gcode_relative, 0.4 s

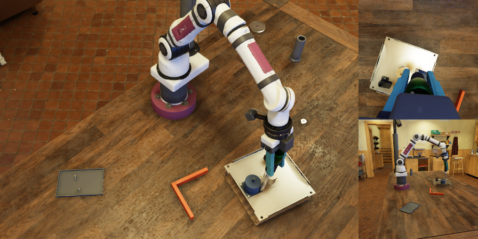R 488 -82 971, 24 -2 -97, -7 -100 0, 34. Camera 673 -657 1880, -42 44 -79, 70 71 2

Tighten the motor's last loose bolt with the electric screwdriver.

G91 G1 X-0.2 Y0.0 Z-3.2 A0.0 B0.0 C0.0 S24.1
